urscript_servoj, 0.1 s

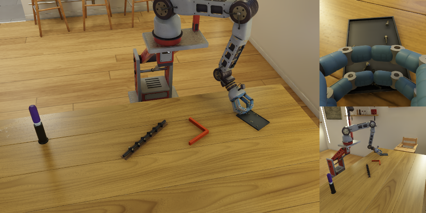R joints -43 74 120 17 -72 95, 673 333 24, 78 34 -52, 40 -92 -1, 0, tips 18 -7 129, 18 5 129, -18 8 130, -18 -7 130. Torso joints 531. Base. Camera 1802 -410 1125, -74 17 -64, 22 98 1
servoj([-0.7464, 1.2918, 2.1015, 0.2953, -1.2621, 1.6637])
rq_move(255)
set_thumb([0.018, -0.007, 0.129])
set_index([0.018, 0.005, 0.129])
set_middle([-0.018, 0.008, 0.130])
set_ring([-0.018, -0.007, 0.130])
set_torso([0.531])
set_base([0.000, 0.000, 0.0000])

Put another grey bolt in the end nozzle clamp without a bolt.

servoj([-0.7466, 1.2905, 2.1026, 0.2954, -1.2620, 1.6643])
rq_move(254)
set_thumb([0.018, -0.003, 0.127])
set_index([0.018, -0.002, 0.125])
set_middle([-0.018, 0.000, 0.125])
set_ring([-0.018, 0.001, 0.125])
set_base([0.000, 0.000, 0.0001])
